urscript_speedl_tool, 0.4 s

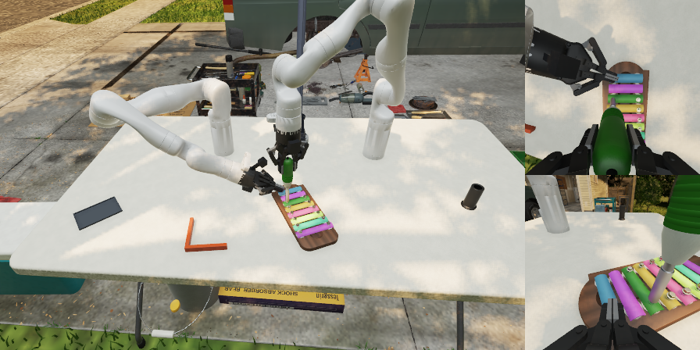R 30 746 857, 89 46 -1, -1 0 -100, 0. L 61 603 799, 0 100 0, 94 0 33, 36. Camera 790, -2 62 78, 100 3 0

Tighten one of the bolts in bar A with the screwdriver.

speedl(in_tool([0.000, 0.000, 0.000, 0.00, 0.00, 0.00]), a=5) # right
rq_move(255) # right
speedl(in_tool([-0.001, 0.001, 0.010, 0.00, 0.00, 0.00]), a=5) # left
rq_move(177) # left
